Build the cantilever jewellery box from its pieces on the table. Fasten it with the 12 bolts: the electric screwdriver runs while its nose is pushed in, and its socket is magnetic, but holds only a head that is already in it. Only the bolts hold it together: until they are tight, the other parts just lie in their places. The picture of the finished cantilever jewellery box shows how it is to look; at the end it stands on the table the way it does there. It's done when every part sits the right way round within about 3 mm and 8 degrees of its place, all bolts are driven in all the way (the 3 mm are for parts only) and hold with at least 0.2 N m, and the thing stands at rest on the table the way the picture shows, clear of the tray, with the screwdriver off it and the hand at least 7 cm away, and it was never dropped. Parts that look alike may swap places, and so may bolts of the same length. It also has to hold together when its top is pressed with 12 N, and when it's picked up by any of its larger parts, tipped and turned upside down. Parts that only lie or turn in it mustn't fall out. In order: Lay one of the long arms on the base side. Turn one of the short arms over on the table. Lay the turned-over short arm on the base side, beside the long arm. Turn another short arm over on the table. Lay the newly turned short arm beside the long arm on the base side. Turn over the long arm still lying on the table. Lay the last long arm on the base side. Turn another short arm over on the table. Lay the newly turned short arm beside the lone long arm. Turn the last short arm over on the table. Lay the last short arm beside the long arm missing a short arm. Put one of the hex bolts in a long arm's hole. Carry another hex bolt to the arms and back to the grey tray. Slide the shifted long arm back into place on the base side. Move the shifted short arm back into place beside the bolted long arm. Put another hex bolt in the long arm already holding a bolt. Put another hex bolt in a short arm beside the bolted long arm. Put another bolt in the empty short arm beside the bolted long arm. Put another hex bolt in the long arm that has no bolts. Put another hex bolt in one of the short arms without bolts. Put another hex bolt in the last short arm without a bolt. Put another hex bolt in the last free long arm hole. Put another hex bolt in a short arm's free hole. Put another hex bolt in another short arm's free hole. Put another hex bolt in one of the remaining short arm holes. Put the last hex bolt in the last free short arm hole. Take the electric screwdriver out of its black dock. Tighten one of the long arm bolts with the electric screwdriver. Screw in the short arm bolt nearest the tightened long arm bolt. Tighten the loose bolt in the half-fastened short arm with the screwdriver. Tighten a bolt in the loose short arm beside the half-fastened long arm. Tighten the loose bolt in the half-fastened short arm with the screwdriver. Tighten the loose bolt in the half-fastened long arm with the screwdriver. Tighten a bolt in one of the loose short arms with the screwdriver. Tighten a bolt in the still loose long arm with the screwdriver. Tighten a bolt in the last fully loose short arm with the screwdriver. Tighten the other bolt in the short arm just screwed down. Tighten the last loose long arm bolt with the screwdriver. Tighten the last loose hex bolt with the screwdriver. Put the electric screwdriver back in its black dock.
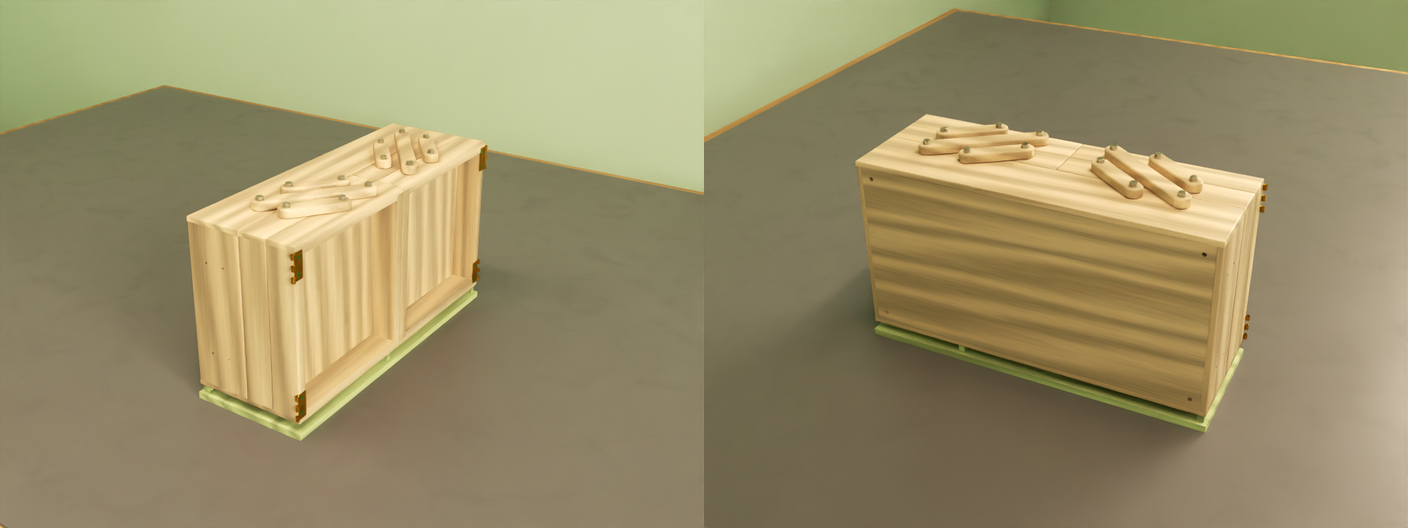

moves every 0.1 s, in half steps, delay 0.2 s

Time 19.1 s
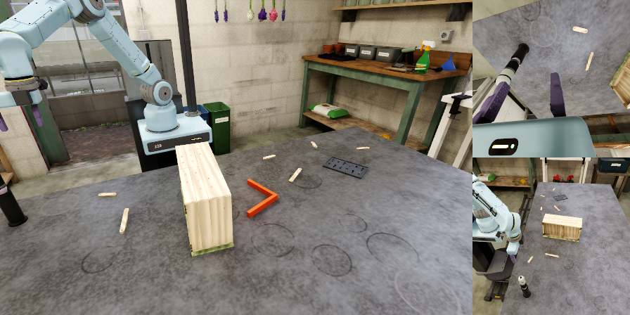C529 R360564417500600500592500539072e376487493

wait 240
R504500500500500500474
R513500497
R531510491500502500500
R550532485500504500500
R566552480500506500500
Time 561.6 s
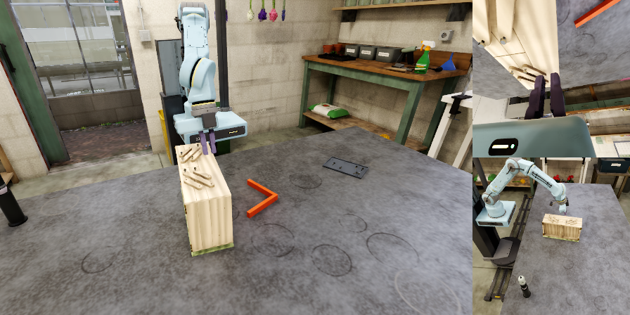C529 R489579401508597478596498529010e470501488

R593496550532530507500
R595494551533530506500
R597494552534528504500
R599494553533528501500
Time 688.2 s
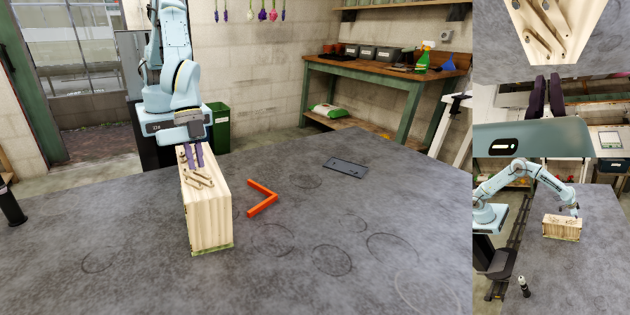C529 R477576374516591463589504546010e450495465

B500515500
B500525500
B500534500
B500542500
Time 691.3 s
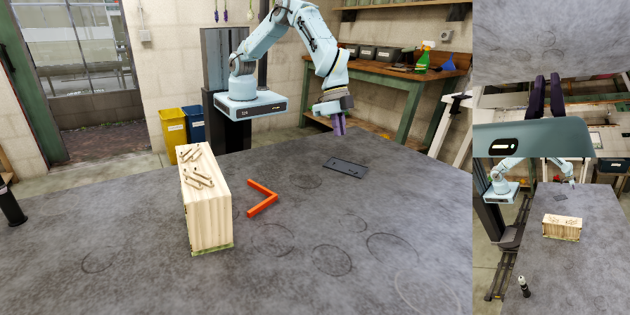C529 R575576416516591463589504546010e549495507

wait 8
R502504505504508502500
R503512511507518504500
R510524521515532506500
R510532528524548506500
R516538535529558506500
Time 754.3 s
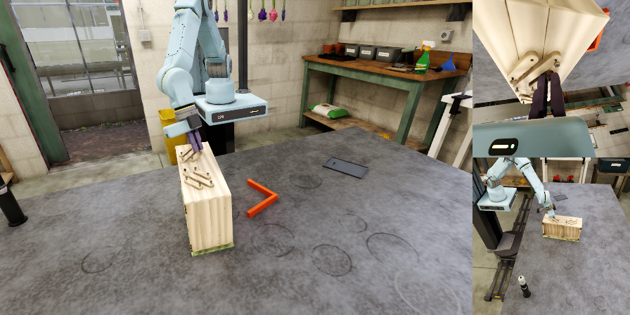C529 R471587418527593474582493557005e470486491

R502504501
hold
hold
hold
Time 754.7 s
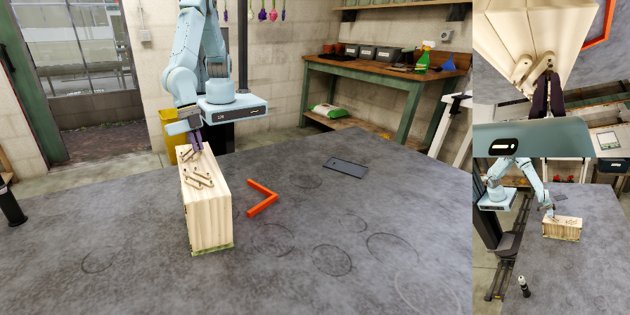C529 R471587418524593471588492547005e472485492

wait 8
R502502501
R502500501
hold
R502498501
hold
hold
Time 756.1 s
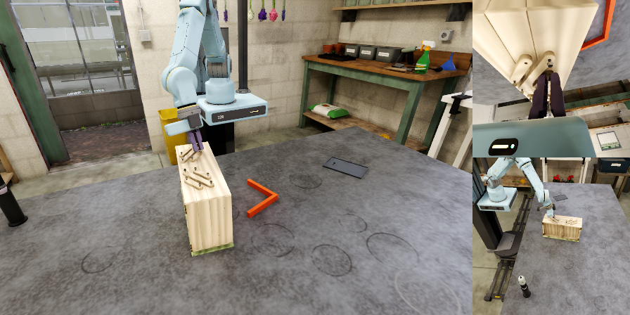C529 R472587418524593471588492547005e472485492

hold
hold
hold
hold
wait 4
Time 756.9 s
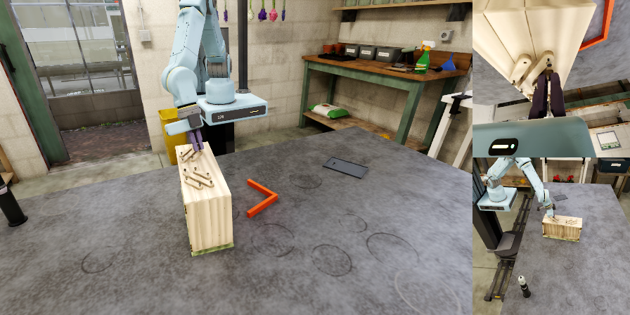C529 R472587418524593471588492547005e472485492

hold
R500502500
R500506500
R500506500500494500500
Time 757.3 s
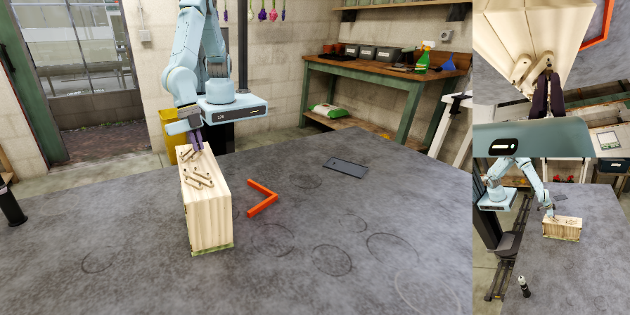C529 R472587418524593471588492547005e472485492

R500504500500480500500e494508495
R500504500502468501500
R498504499502464501500
R497504501500464500500
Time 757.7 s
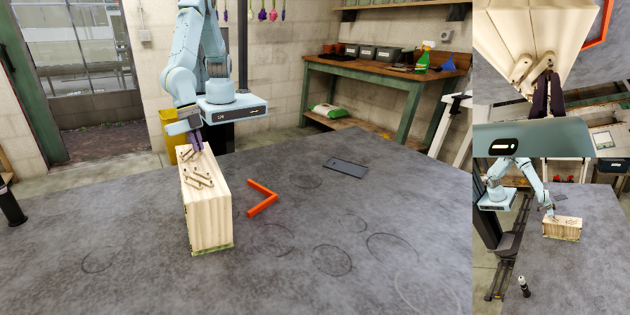C529 R472587418527593473583492555005e470486491

R497504501500464500500
R499504502500464500500
R501504503500464500500
R501504503501466498500
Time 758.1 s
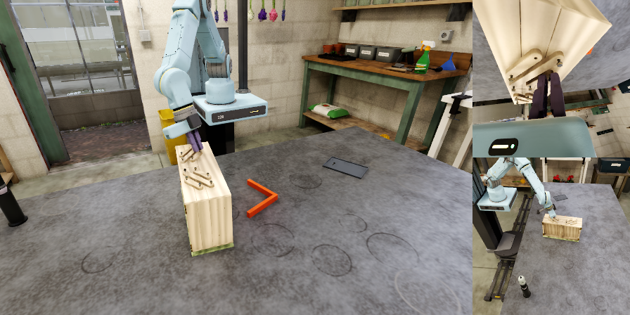C529 R471587418532593482565492576005e465489490

R499504502503464499500
R499504502502464501500
R499504502500466500500
R499504502500464500500
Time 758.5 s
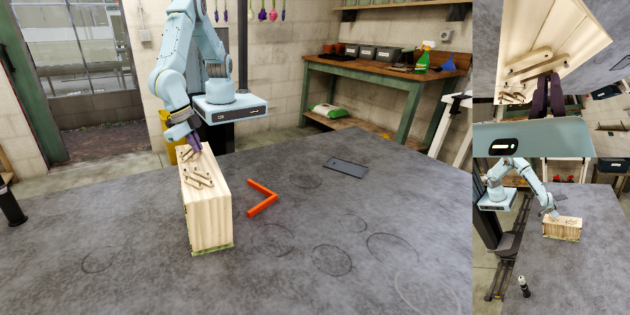C529 R471587418536593491543492590005e462492488

R499504502500464500500
R499504502502464501500
R500504500503464499500
R500504500501466498500
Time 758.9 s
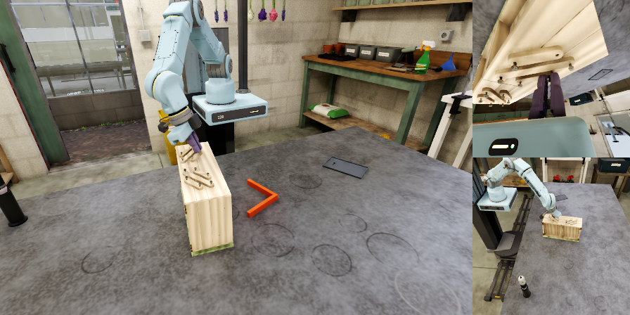C529 R471587418537593502514492599005e460496486

R500506500500464500500
R501506498500464500500
R501506498500464500500
R501506498500464500500
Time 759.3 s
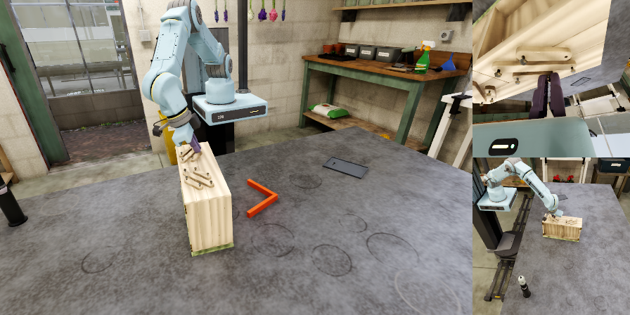C529 R470587418535593511488492599005e459500483

R501504498502464501500
R501504498503472499500
hold
hold
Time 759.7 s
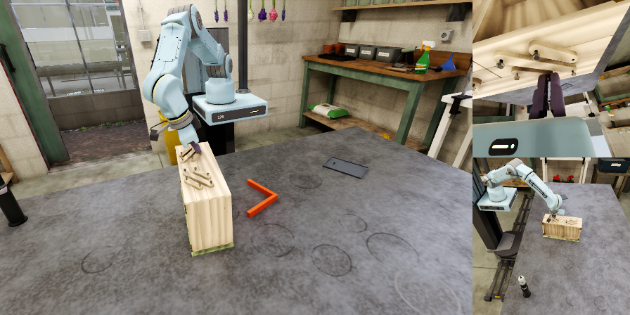C529 R470587418531593520466492594005e459505481

hold
R503504499500500500500
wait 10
R503504499500504500500
R503504499500518500500
R502504501500530500500
